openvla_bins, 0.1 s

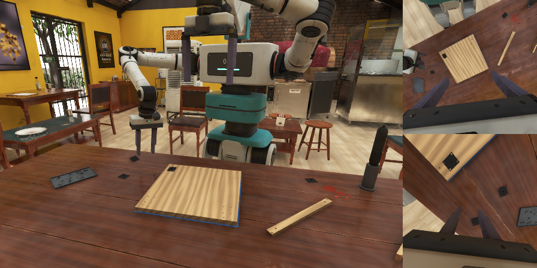R -245 75 970, -13 90 41, -87 9 -48, 51. L 18 -159 641, -1 95 31, 86 16 -48, 128. Base. Camera 440, 1 -95 -31

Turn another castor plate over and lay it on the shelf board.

116 127 136 134 110 124 102 128 128 128 128 128 128 255 128 128 128
